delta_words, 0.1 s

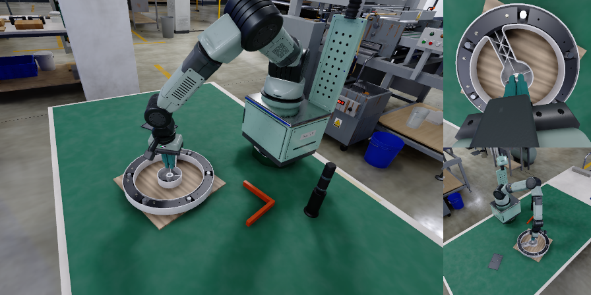R -142 532 633, 4 98 18, 99 -1 -14, 6. Camera 616, 4 58 81, 100 -6 0

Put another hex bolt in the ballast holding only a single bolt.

R right 16 down 2 near 46 tipaway 7 ccw 2 tipright 1 close 6
